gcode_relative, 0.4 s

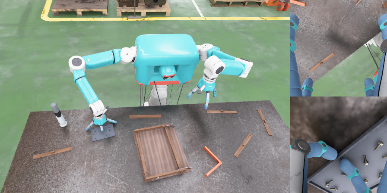R 394 -459 4, 0 -1 -100, 98 22 0, 10, tips 0 -12 111, 97 0 108, 0 11 111, -96 0 108. L 456 118 350, 0 0 -100, 0 -100 0, 126, tips 0 73 123, 73 0 123, 0 -73 123, -73 0 123. Base. Camera 1084 -282 1105, -65 10 -76, 10 99 4

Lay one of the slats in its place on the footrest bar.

T1 G91 G1 X-0.2 Y1.7 Z25.4 A0.0 B0.0 C0.0 S9.5
